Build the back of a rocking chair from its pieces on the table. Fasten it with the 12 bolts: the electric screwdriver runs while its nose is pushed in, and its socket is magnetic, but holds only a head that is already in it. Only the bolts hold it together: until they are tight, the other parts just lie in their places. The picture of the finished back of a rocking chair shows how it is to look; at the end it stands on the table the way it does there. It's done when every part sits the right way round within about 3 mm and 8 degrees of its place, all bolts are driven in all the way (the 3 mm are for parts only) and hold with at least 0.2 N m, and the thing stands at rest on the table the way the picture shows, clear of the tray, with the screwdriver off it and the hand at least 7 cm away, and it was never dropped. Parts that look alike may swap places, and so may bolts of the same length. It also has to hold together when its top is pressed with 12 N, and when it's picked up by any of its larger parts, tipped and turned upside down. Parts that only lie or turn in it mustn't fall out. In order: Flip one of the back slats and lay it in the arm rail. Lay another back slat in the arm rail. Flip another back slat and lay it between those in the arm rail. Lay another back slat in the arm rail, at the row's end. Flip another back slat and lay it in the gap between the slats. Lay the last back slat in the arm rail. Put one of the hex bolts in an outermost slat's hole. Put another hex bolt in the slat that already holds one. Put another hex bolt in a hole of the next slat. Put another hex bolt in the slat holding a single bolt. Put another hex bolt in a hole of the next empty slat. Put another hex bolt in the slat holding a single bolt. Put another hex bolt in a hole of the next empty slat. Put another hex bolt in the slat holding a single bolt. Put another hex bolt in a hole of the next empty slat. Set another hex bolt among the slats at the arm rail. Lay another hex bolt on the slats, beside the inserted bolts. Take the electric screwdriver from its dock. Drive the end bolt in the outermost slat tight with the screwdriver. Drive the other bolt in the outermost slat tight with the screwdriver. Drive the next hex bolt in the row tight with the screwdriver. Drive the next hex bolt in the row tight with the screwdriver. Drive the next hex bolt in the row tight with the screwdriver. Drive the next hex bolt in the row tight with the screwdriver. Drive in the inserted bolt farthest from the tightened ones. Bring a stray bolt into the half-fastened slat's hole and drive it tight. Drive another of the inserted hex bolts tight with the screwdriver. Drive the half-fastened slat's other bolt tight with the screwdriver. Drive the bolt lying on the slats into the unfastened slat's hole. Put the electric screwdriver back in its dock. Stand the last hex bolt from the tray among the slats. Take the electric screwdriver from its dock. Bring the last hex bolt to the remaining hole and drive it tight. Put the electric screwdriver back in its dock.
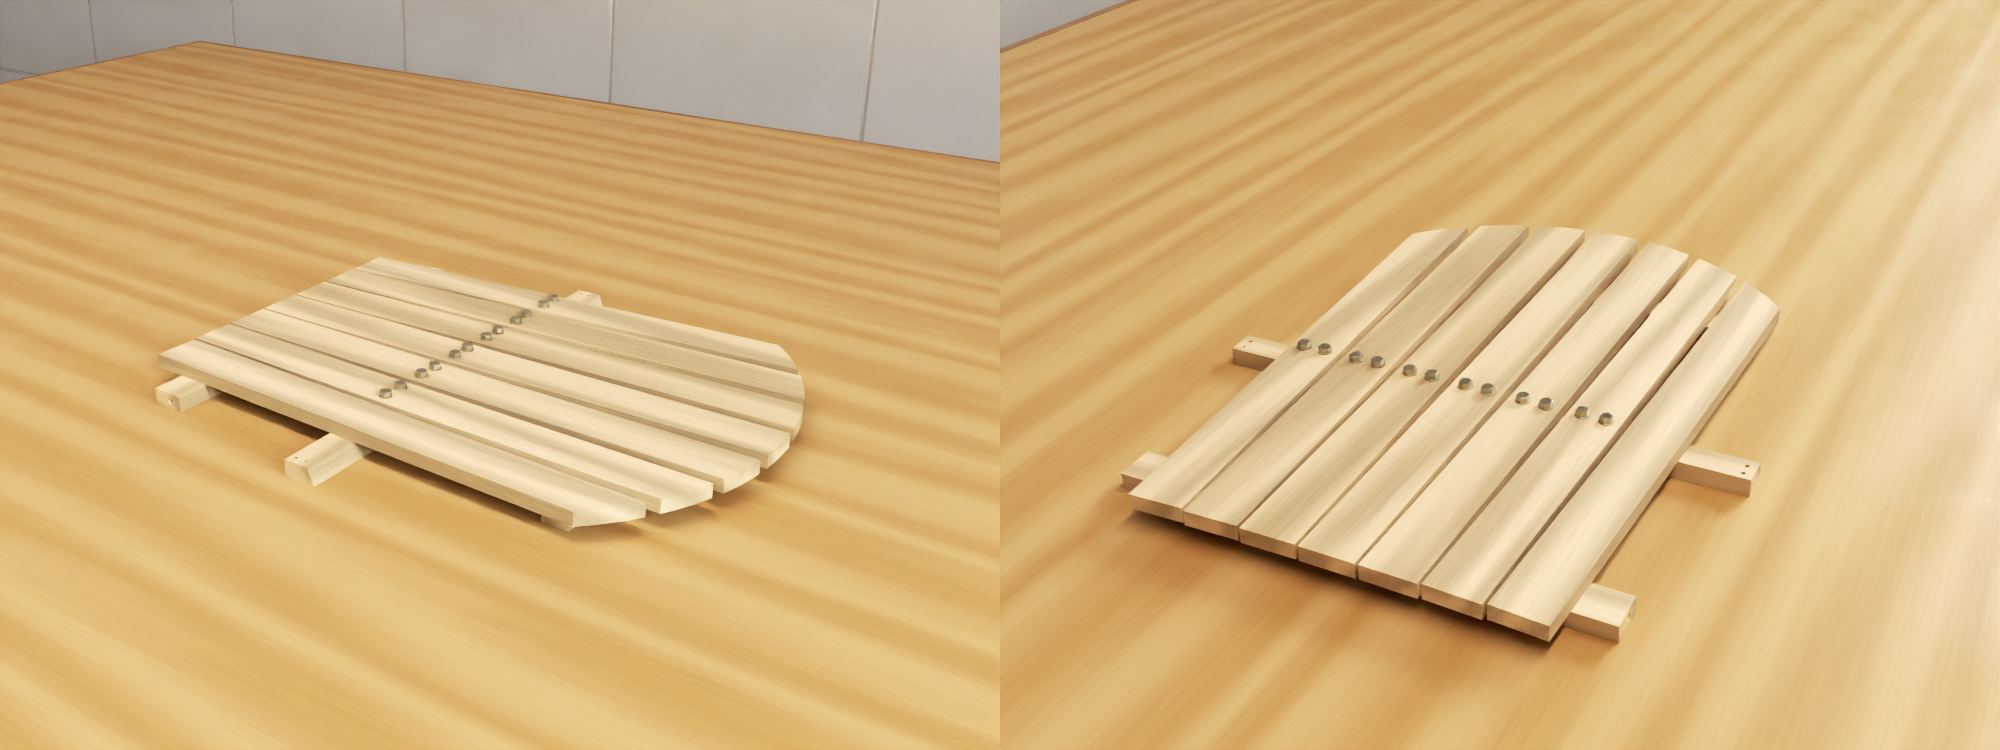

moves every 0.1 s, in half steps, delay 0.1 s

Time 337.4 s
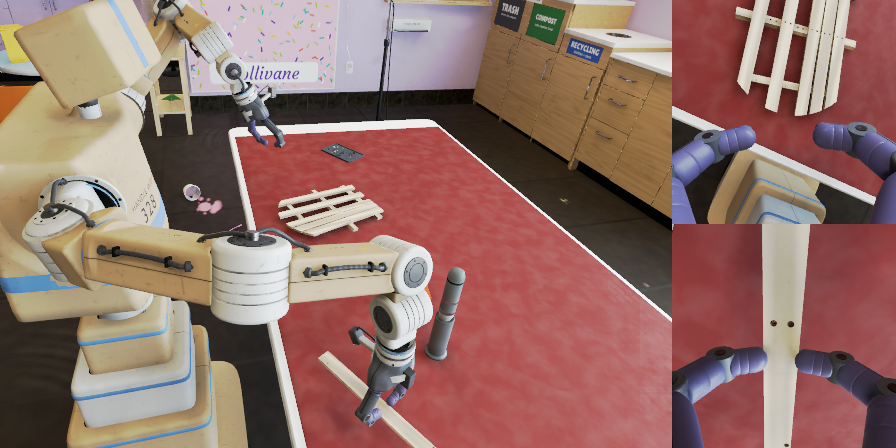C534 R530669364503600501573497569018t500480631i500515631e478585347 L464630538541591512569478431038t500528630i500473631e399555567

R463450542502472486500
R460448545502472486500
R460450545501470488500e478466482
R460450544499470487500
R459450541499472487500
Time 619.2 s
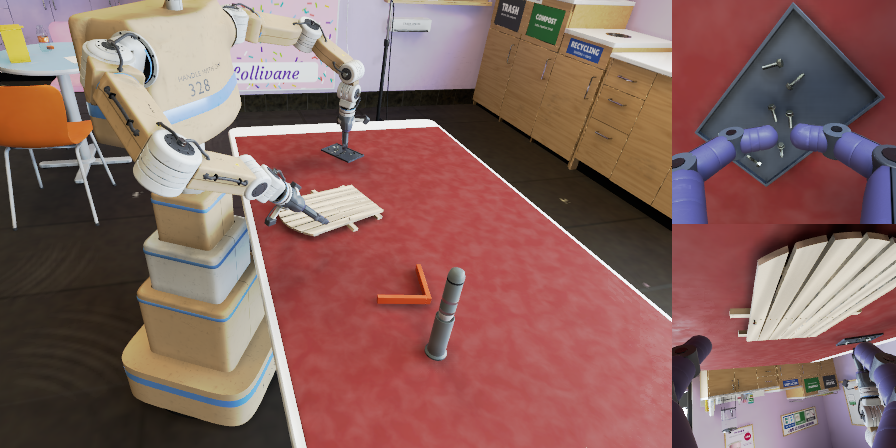C534 R491662511542565564428481566110t500436646i500563647e430591427 L519681657500599515502515401008t500513630i500488630e479580662

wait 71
L496498499
L496510499
L494524499
L496526499
L499520498
L499514498
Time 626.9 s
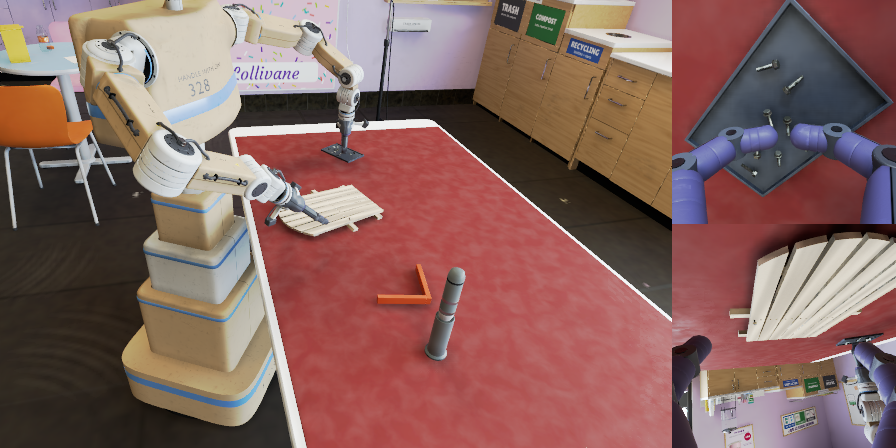C534 R491662511542565564428481566110t500436646i500563647e430591427 L519685657500599515501515401008t500513630i500488630e479583661

L498510500
hold
L496500499
hold
hold
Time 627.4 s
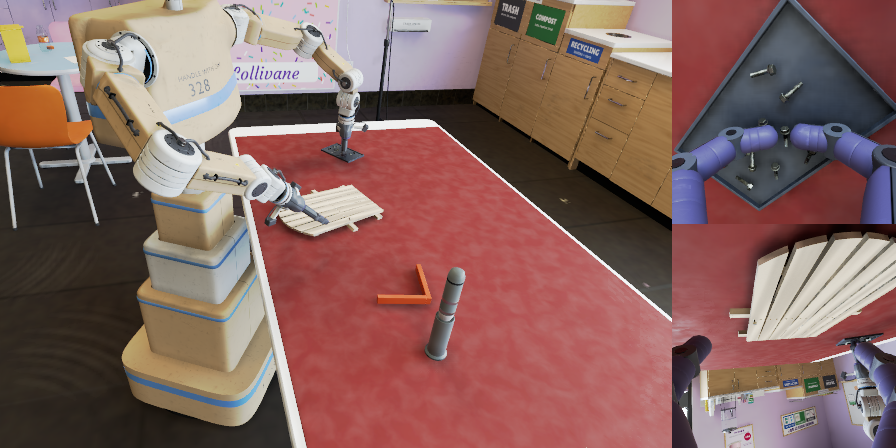C534 R491662511542565564428481566110t500436646i500563647e430591427 L519688657500599515501515401008t500512630i500488630e480584660

Li500501500
hold
hold
Lt500499501
hold
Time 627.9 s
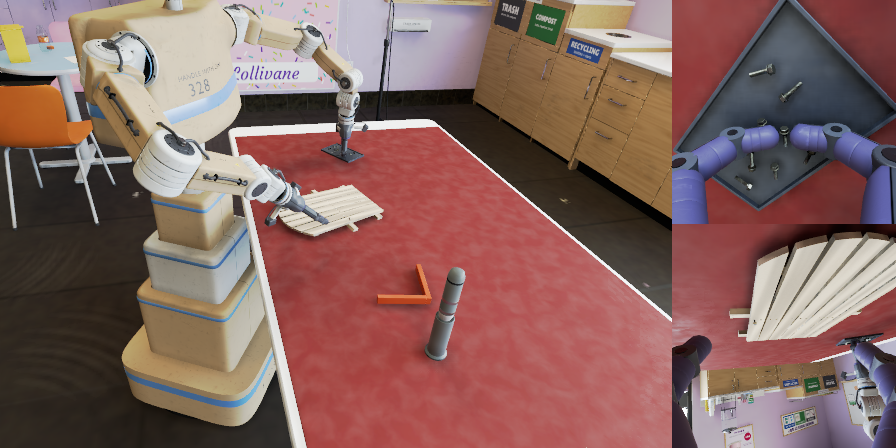C534 R491662511542565564428481566110t500436646i500563647e430591427 L519688657500599515501515401006t500511630i500489630e480584660

hold
L498496500
hold
Lt500501500
hold
hold
hold
L499496498
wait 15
Lt500495500i500505500
hold
Lt500495500
Lt500500499i500501499
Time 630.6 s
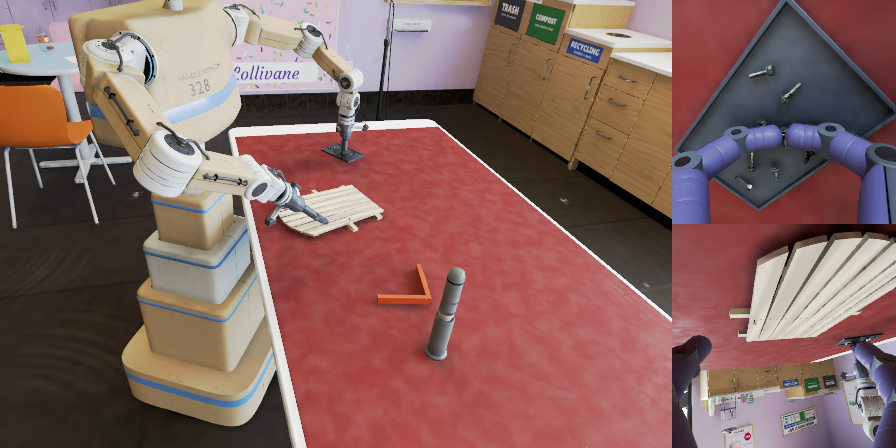C534 R491662511542565564428481566110t500436646i500563647e430591427 L519688657500599515501515401001t500509631i500491631e480584660

Lt500499498i500504497
hold
Lt500498499i500504498
hold
hold
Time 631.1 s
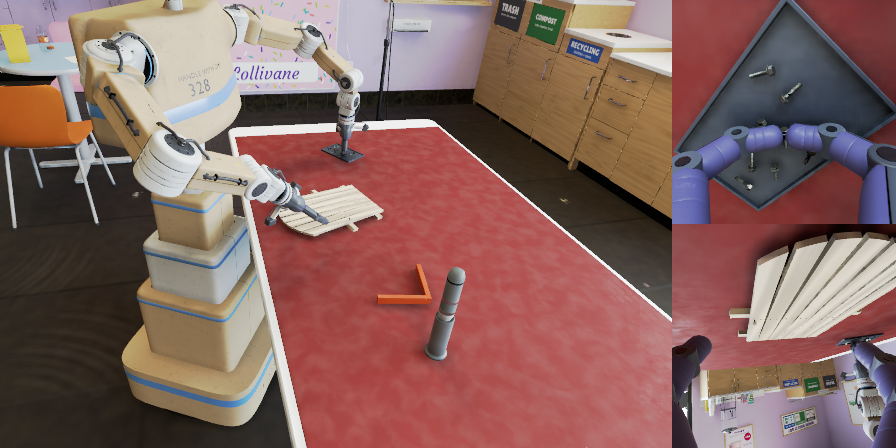C534 R491662511542565564428481566110t500436646i500563647e430591427 L519688657500599515501515401001t500509630i500491630e480584660

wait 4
Lt500497499i500505498
L498490500t500496498i500507497
L497484497i500507496
L498476493t500495497
L497472489
L498480491
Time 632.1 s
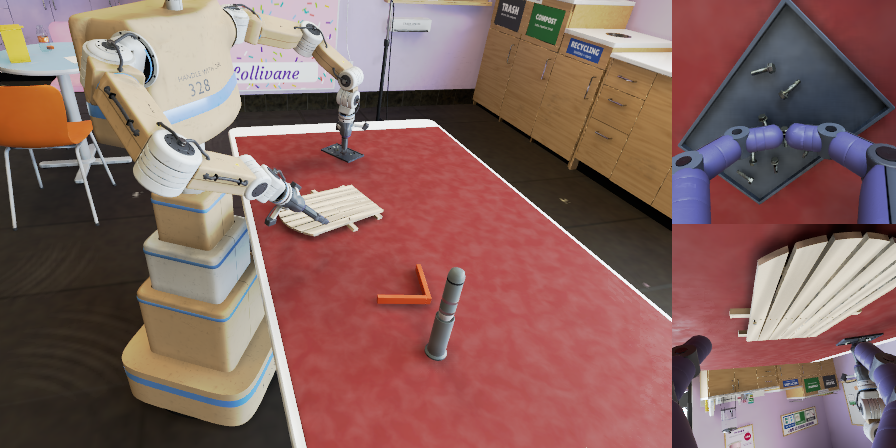C534 R491662511542565564428481566110t500436646i500563647e430591427 L519686656500599515501515401001t500509630i500492631e480583660

hold
hold
L498496500
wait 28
L497496497500498500500
L498494493499492498500
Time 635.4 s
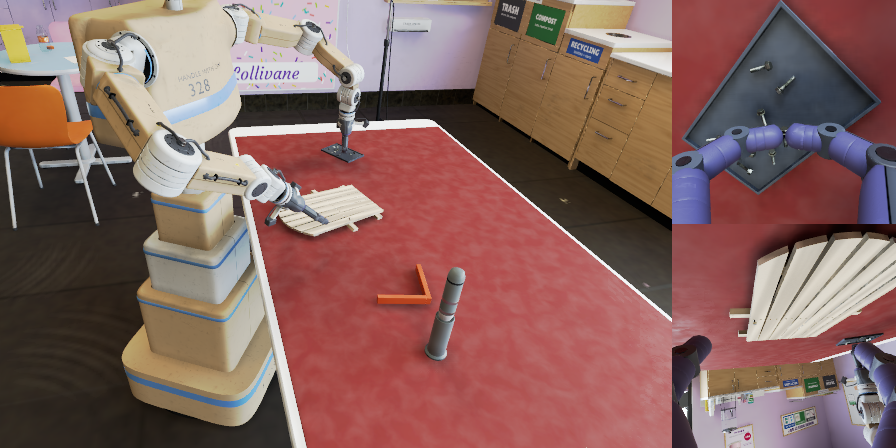C534 R491662511542565564428481566110t500436646i500563647e430591427 L519684656500599515501515401001t500509630i500492631e480582661

L497494487497486495500
L496494483495478495500
L498492475491470494500
L499492471488462491500
L498494467488458489500e494496509
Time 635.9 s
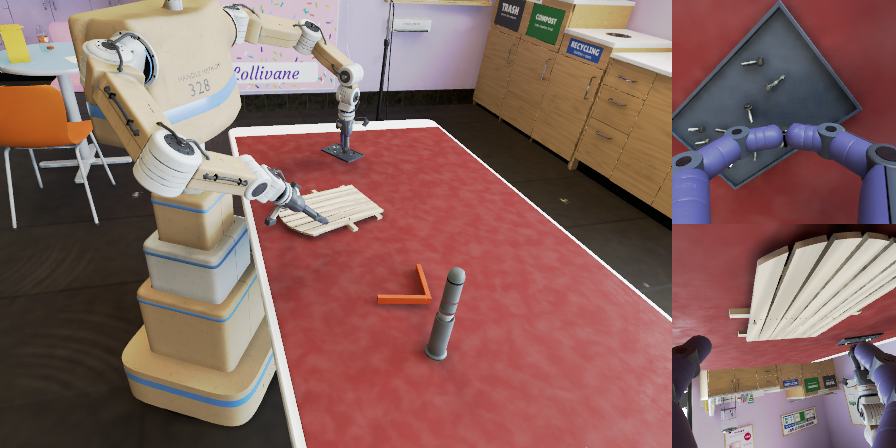C534 R491662511542565564428481566110t500436646i500563647e430591427 L519683652502599512518511402001t500509630i500492631e479582662

L496494466488458491500
L496494466485458492500
L498494468485458492500
L500494467485458492500
L497492464485456494500
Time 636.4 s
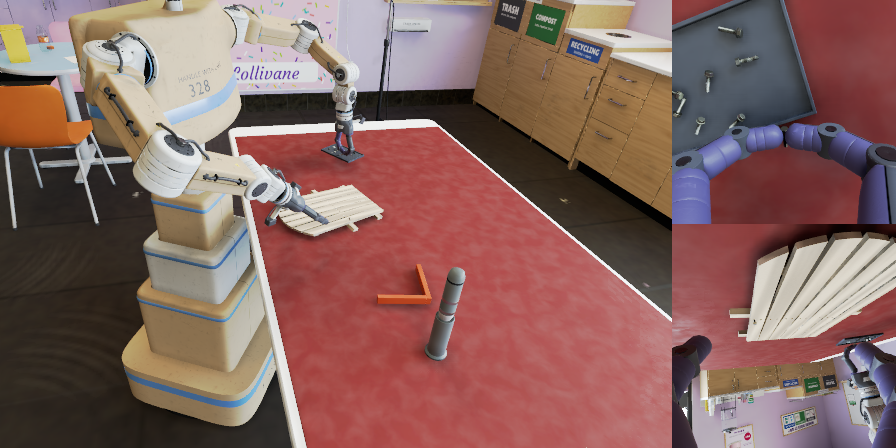C534 R491662511542565564428481566110t500436646i500563647e430591427 L520682643508600502554497416001t500509630i500492631e476582665

L497492464484456496500
L497494464483458496500
L497494464483458496500i500508495
L496494466482458498500
L498492467482456499500t500496497
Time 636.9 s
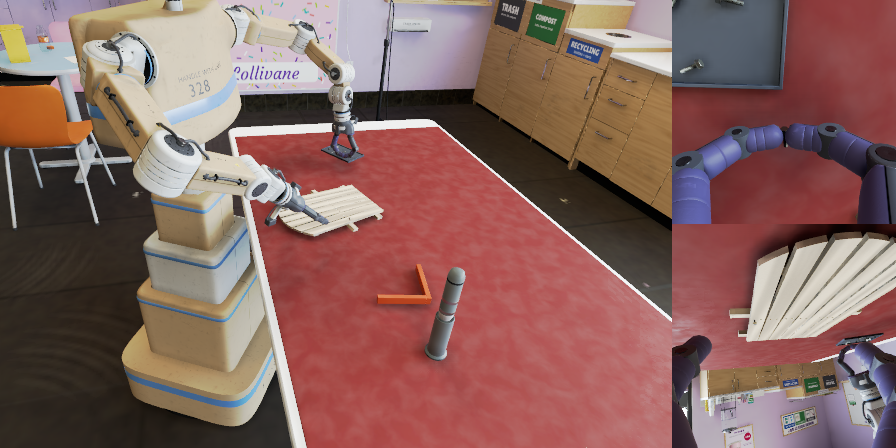C534 R491662511542565564428481566110t500436646i500563647e430591427 L520682634513599492580485442001t500509630i500492631e473583667

L496494466482458499500
L497494464482458499500
L497494464481458501500
L499492465479458501500
L500492467479460503500
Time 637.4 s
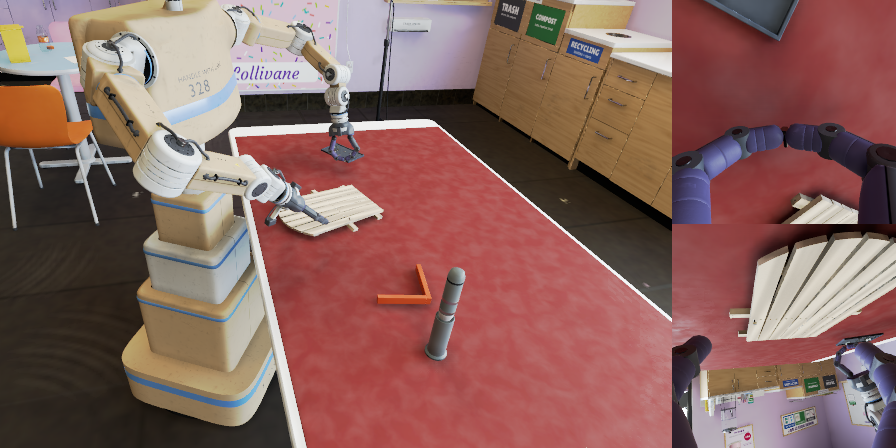C534 R491662511542565564428481566110t500436646i500563647e430591427 L520681624519596482596478485001t500509630i500492631e471585669

L500492467479460503500
L499492465478460505500
L497494464478460505500
L499494465478460507500
L499494465478460507500
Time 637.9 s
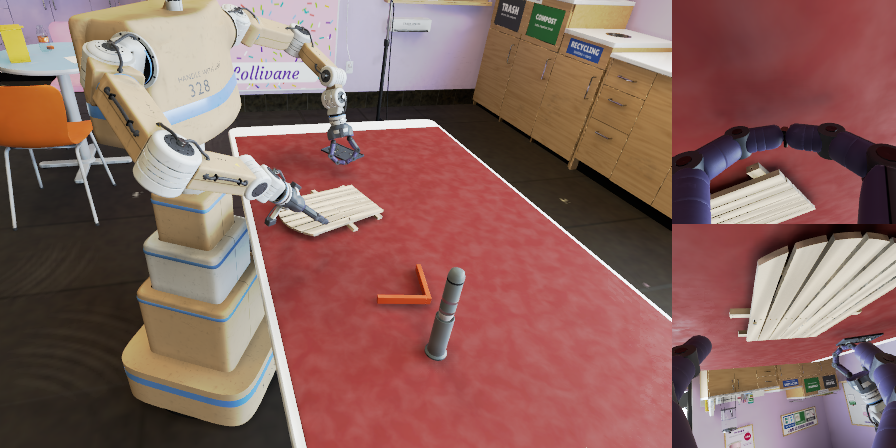C534 R491662511542565564428481566110t500436646i500563647e430591427 L521679615525593472595482525001t500509630i500492631e469587670

L496494466478462507500
L496494466477462509500
L496492466475462508500
L497492464475462510500
L499492465475464510500
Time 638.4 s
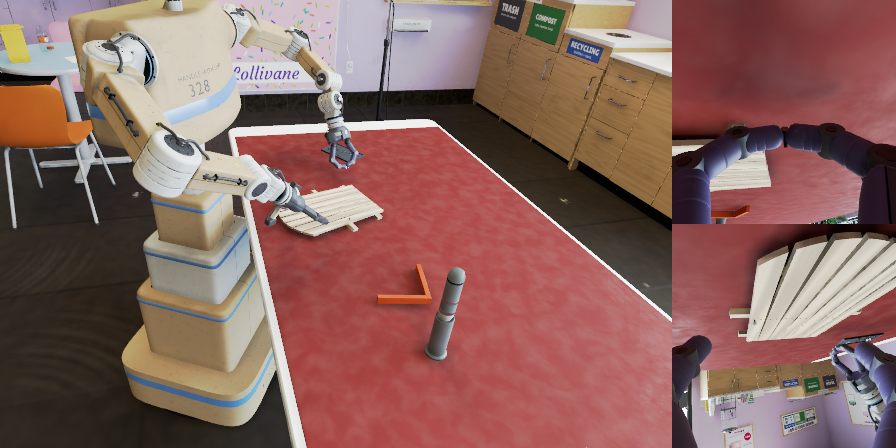C534 R491662511542565564428481566110t500436646i500563647e430591427 L521678606530588462580498560001t500509630i500492631e468590670

L499494463474464512500e501510494
L497496464474464512500
L497494464474464512500
L498494467474466514500
L498496467471466515500
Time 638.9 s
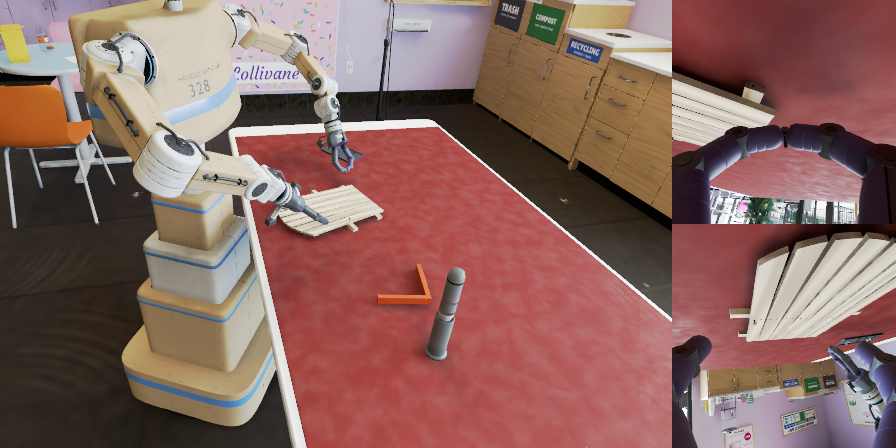C534 R491662511542565564428481566110t500436646i500563647e430591427 L521677596535582454555522581001t500509630i500492631e467594669

L498496467471466515500
L498494467474468514500
L498494467473468516500
L498494467471468517500
L498494467471468517500
